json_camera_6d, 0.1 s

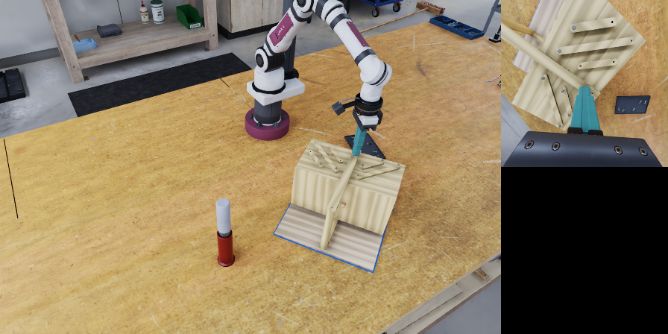R 300 -46 1087, -1 74 67, -10 -67 74, 0. Camera 880, 1 -74 -67
{"arm": {"position": [0.300, -0.046, 1.087], "rotation": [-0.995, 0.059, -0.077, -0.097, -0.669, 0.737], "gripper": 0.000}}

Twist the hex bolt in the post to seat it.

{"arm": {"position": [0.299, -0.045, 1.088], "rotation": [-0.843, 0.355, -0.404, -0.538, -0.569, 0.621], "gripper": 0.000}}
